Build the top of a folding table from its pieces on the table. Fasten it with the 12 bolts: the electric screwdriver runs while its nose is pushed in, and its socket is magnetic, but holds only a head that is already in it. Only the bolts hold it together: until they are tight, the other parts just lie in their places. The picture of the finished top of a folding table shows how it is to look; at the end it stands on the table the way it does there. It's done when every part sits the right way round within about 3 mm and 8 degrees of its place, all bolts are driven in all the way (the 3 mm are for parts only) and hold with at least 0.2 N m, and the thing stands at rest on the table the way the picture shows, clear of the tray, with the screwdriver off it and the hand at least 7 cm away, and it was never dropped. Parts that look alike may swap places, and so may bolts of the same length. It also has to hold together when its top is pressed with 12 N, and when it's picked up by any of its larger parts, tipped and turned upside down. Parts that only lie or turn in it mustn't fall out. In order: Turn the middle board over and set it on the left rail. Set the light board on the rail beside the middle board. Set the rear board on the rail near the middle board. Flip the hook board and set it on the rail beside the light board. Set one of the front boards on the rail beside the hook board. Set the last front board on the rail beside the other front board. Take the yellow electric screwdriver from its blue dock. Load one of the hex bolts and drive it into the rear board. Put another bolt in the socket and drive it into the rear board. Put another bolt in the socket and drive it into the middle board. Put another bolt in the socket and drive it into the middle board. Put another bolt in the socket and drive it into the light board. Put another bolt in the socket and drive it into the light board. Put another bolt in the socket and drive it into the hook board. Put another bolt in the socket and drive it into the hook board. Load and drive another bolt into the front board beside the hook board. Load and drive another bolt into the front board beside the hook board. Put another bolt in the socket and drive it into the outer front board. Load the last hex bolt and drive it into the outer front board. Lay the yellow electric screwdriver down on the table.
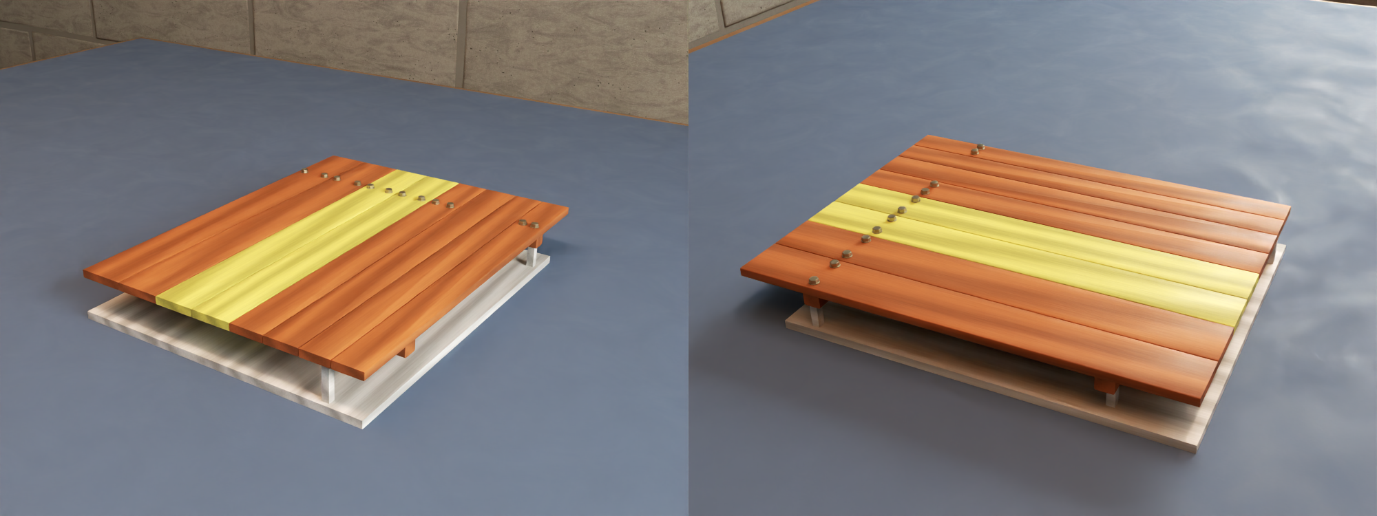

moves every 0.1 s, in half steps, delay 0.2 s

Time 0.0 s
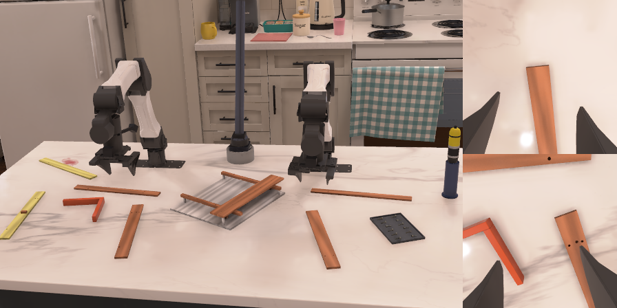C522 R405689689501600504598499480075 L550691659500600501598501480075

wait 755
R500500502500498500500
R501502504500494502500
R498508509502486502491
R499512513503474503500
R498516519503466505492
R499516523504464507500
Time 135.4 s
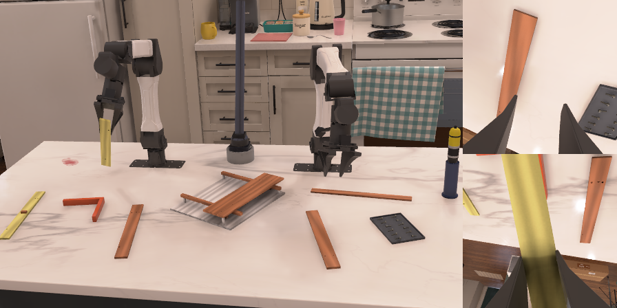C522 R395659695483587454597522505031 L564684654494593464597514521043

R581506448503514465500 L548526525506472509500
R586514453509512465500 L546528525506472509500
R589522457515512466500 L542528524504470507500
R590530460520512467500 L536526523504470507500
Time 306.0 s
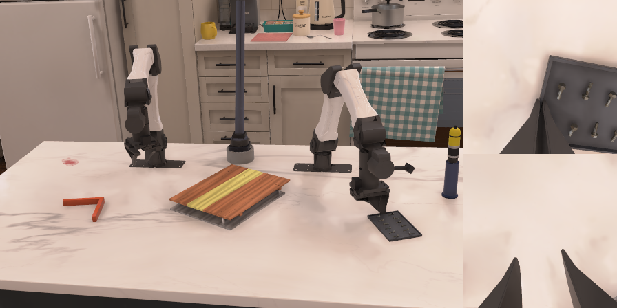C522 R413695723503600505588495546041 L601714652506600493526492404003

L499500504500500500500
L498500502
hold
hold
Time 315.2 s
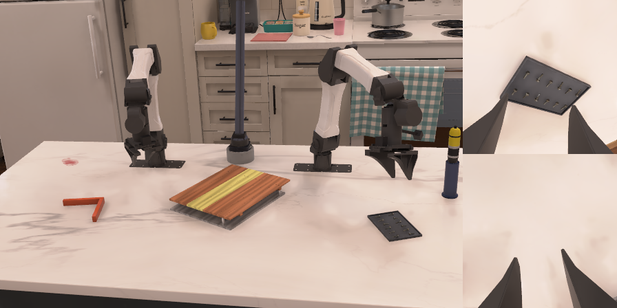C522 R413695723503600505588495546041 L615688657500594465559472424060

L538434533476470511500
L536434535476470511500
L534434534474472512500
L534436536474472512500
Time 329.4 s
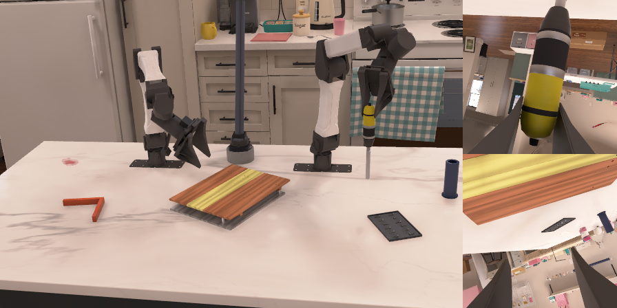C522 R471678680580556477542476588059 L583635644454550426585501448032

R545472492488482482500 L378480522486538501500
R546470496488482482500 L381484529486536503500
R549468498488482482500 L383490535486538503500
R549468500490482484500 L385488545488538502500
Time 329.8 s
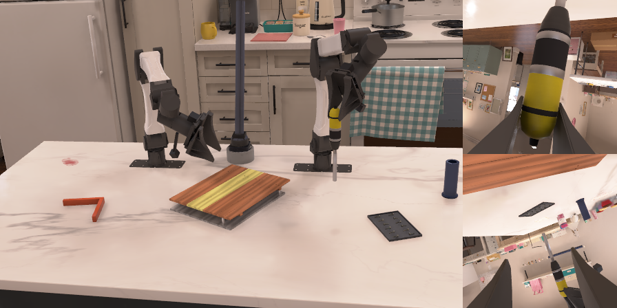C522 R480673678588544483528479594059 L560637648439550439571502430032

R547470500490480484500 L391484556488538502500
R543472501488480484500 L393482566487540505500
R542472503488480484500 L394482570487540505500
R540470508490480484500 L397486575489540506500
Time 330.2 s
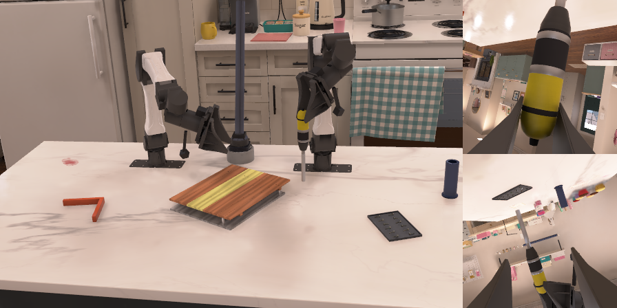C522 R489667678594533492514483598059 L538640657426550455553503415032

R539468510490480484500 L402488578489540506500
R537470511489480486500 L415490579489538506500
R535472511489480486500 L421490582490538508500
R529480510491484488500 L441486568490532508500
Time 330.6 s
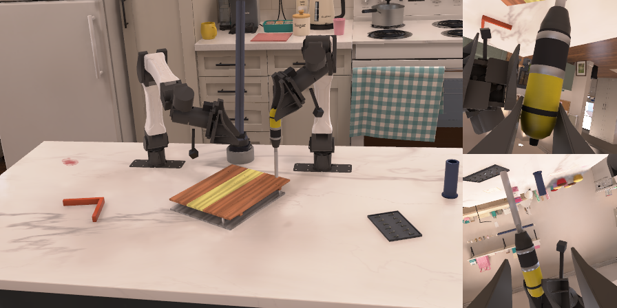C522 R496662680597524501502488599059 L522642670417549472534503406032

R520488506494488491500 L459482548490522508500
R511494504 L475478526490514508500
hold
hold
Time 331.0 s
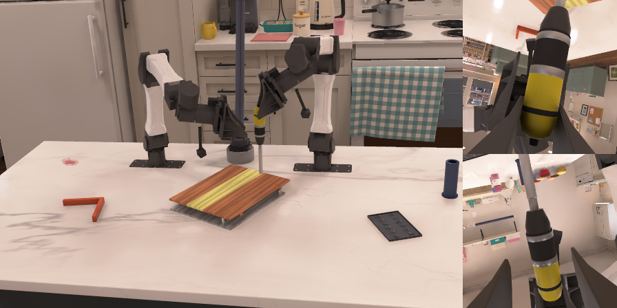C522 R501658682598517511490495599059 L510644684413548489515504401032

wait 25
R506502501
R513504503500498500497
R526510505502500502507
R536516505503502503497
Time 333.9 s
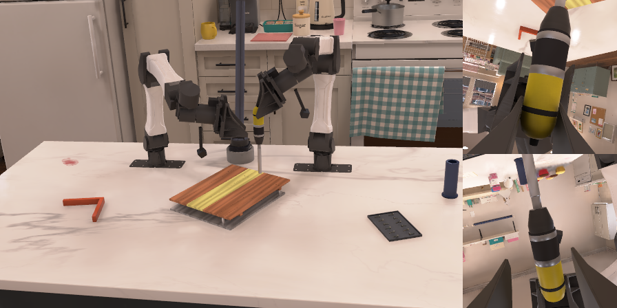C522 R501658682598517511490495599059 L510644685413548489514504401032

R540520504
R540520504503502503500
R531518504
R521512502
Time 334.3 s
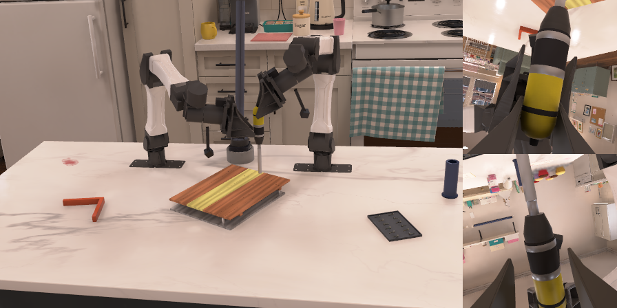C522 R507659683598517511490494599053 L510644685413548489514504401032

R510508500500500502500
R504506499500500502503
hold
R504500499500500500496
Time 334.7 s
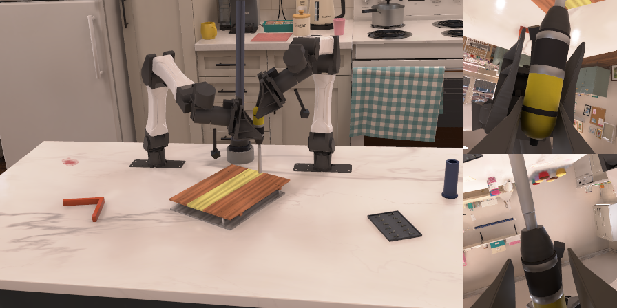C522 R512661684598519511490493599053 L510644685413548489514504401032

hold
hold
hold
hold
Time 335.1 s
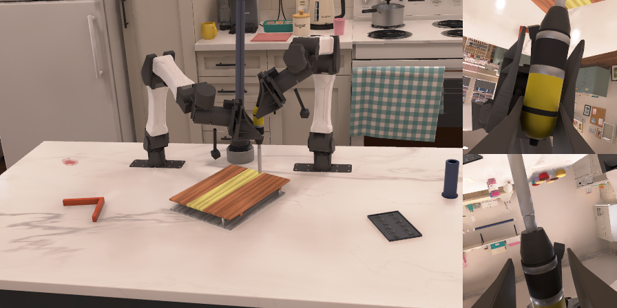C522 R511661684598519511490493599052 L510644685413549489514504401032

hold
hold
hold
hold
hold
hold
hold
hold
hold
hold
hold
R502500498
R502494500498500498500
R505490503
R500490500498500498500
hold
R503492503498498498500
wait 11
R500490502498500498460
R500492502498500498460
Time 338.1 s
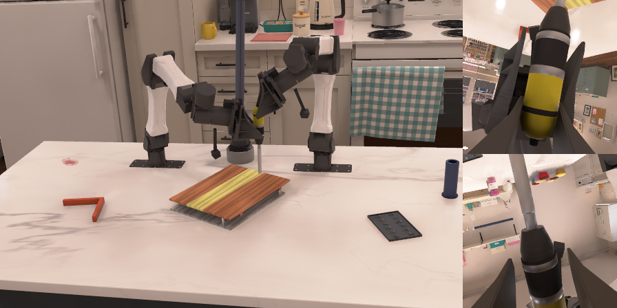C522 R512661684598518511490493599052 L510644685413549489514504401032

R500492502498500498460
hold
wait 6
R500490502 L492478502491504506514
R502482502495498497500 L494482501493504506508
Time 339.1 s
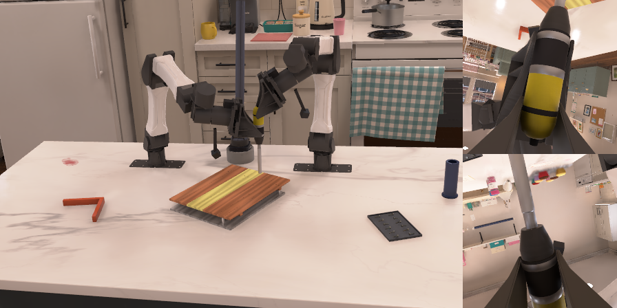C522 R512661684598518511490494599032 L510644685413548489514504401032

R504472501491498494500 L498488498495502503505
R503460497484496491500 L500496498498500500500
R505456497483496489500 L500500500500500498511
R508456500483496489500 L500500500
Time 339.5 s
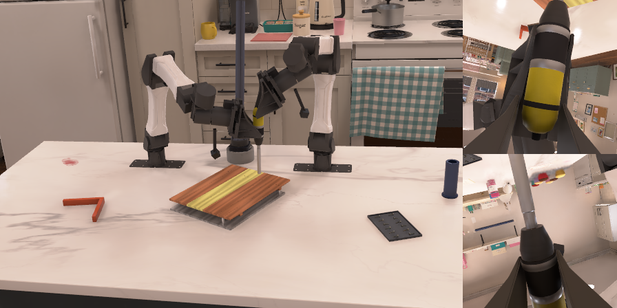C522 R511661684598519512490492599032 L510644685413548490514503401040

hold
hold
R502462502
hold
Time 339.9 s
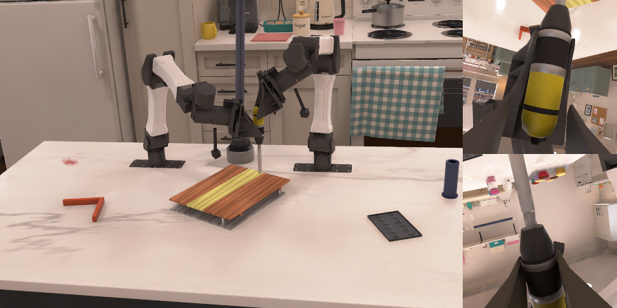C522 R512660684598518511490494599032 L510644685413549489514503401056

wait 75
L502500500
L508498500
L516492501
L533484501500500498500
L547482498501498496494
L561492487503492493500
L568510473504486489485
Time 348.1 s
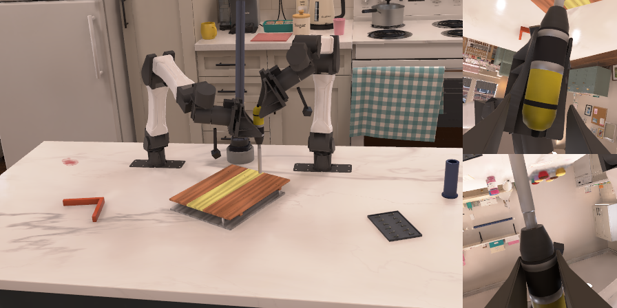C522 R512660684598518511490494599032 L513642685414549489514503401056

L573528460503480483500
L577540451504476479489
L583548446505476476500
L587552447507478476489
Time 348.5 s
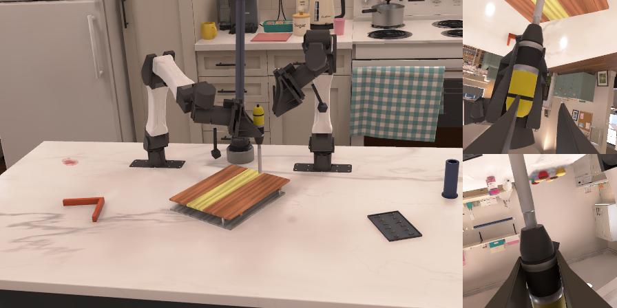C522 R512660684598518511490494599032 L526644680419556483523503403038

L586554451507480476500
L585558455509482476495
L585562459509484476500
L588570461511488475500
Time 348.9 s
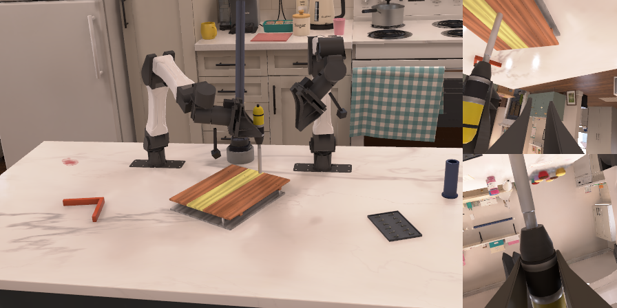C522 R512660684598518511490494599032 L541653671431568474536502407017

L584574462513492473500
L580578461515496472500
L577578459515500472500
L577576457512502471500
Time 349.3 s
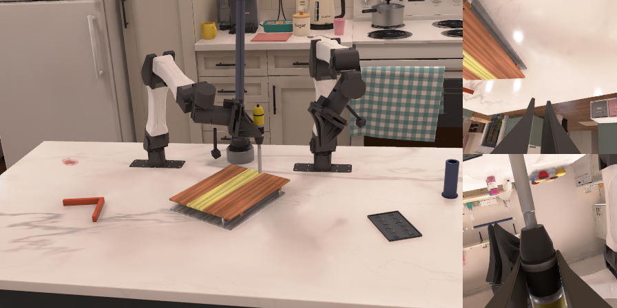C522 R512660684598518511490494599032 L559667662448581473546500411012

L572576454510506471500
L568578453508506472500
L568582453508508472500
L566580453508508472500
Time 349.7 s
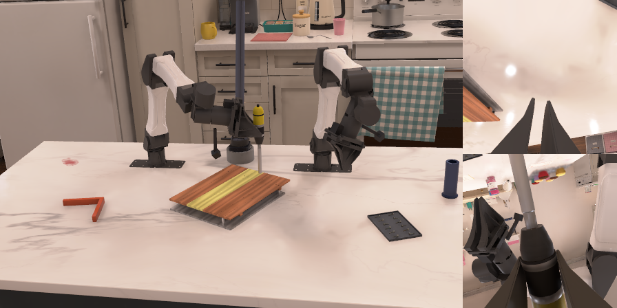C522 R512660684598518511490494599032 L574682654464592482545500411012

L570574452508508472500
L574572454508508472500
L575568458507506474500
L568564463506506478500
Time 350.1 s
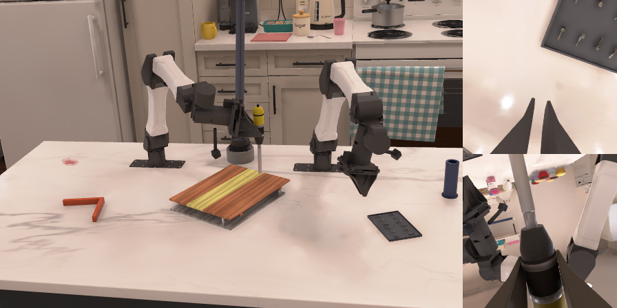C522 R512660684598518511490494599032 L587698645482598489539497408012

L549548471505506485500
L531530481504504489500
L514514489
hold
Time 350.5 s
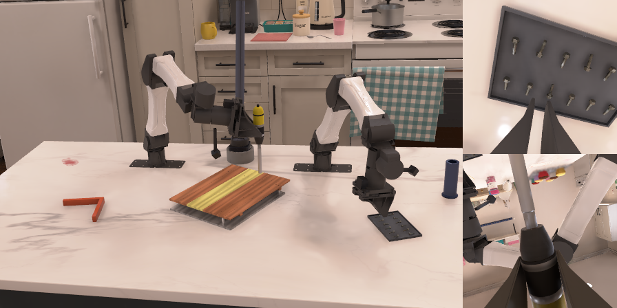C522 R512660684598518511490494599032 L599710638496600493535495406012

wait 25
L503506497
L503508497
L503514497500502500500
L504520499500502502500
L502524502
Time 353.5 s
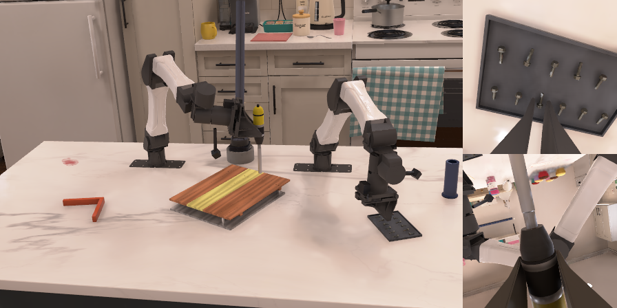C522 R512660684598518511490494599032 L601711636499600494534495406012

L502522502
L500518502500500502500
L500512500
hold
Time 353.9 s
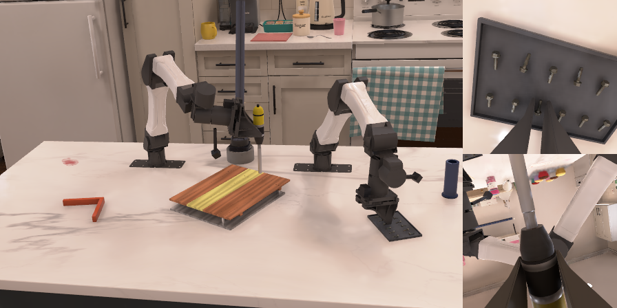C522 R512660684598518511490494599032 L601714636498600494533495406012

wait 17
L500510500502500502488
hold
L502510500500500502500
hold
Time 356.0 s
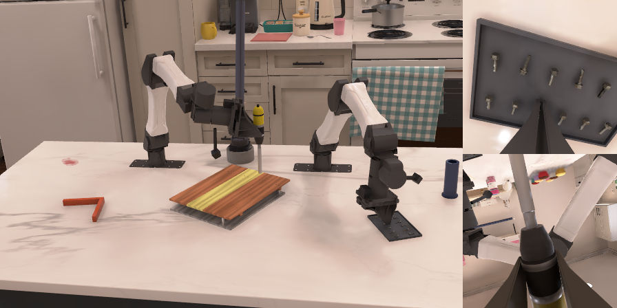C522 R512660684598518511490494599032 L601715636498600494534495406001

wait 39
L500508500
R502458498486498493500 L500502500
R498456492486500493500 L493494497498500502500
R494448483484504493500 L475482489493500508500
R486442472482510494500 L457474479488496513500
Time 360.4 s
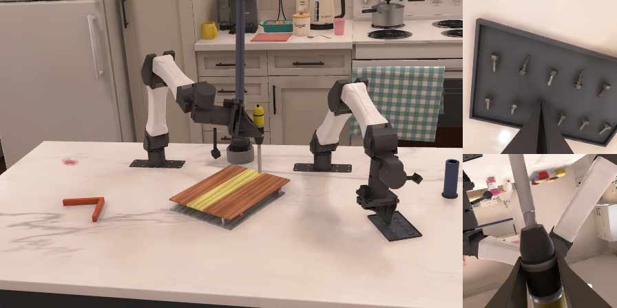C522 R511660683598518510491494599032 L601714636497600494533495406001

R478438466483514496500 L427476466480496521500
R476436464483514496500 L406482461477496527500
R474432465484514493500 L392486462476494532500
R474430467484512491500 L389486468481494535500
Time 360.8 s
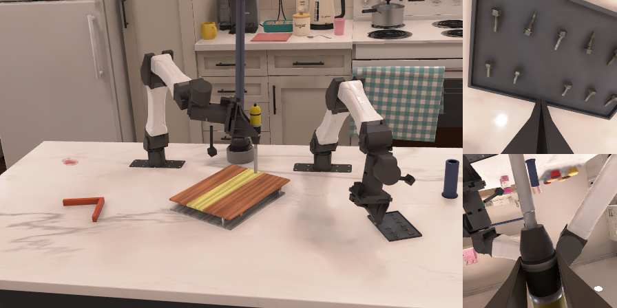C522 R508658678598521502499495600032 L590712632487598486536491407001

R476428466484512491500 L387486477483496536500
R478426464484514493500 L390484481486496538500
R478424466484514493500 L387482487488498537500
R477426468486514491500 L384478494490498539500
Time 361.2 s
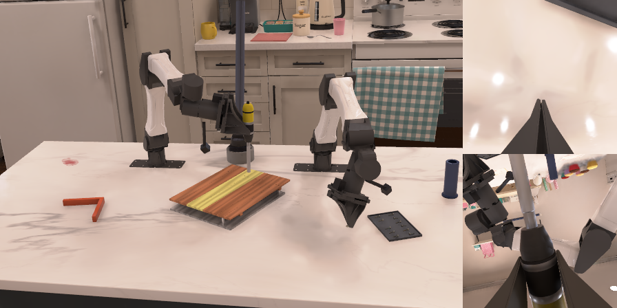C522 R503654671597521492509495599032 L569710626465590473542489410001

R475430470486514491500 L384474504492500539500
R473434471486514493500 L383470508492500540500
R473430471486514493500 L384466512494502540500
R473426471484514493500 L385466516496502540500
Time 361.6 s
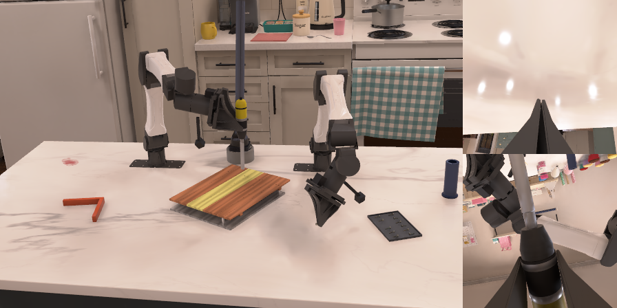C522 R499649666596521483519495598032 L549707625446578468545495411001

R471426471482514492500 L385464518496504540500
R471426471482514492500 L386460522496506540500
R469428470482514494500 L389452526496506540500
R469426470482514494500 L394444533498508539500
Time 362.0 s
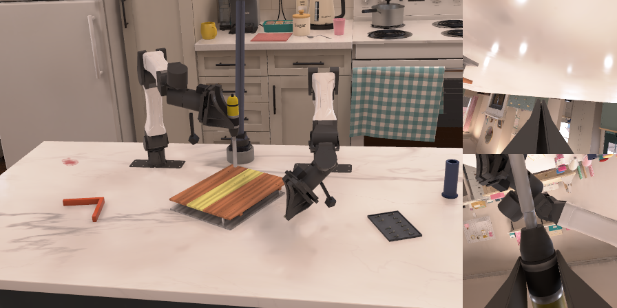C522 R493645660594521473529494595032 L526701628427560467544504410001

R469428470480514494500 L400436538498510539500
R471434471480514494500 L405432543498514537500
R476442474480510494500 L410432550498516537500
R483452479480506494500 L420434556497518535500
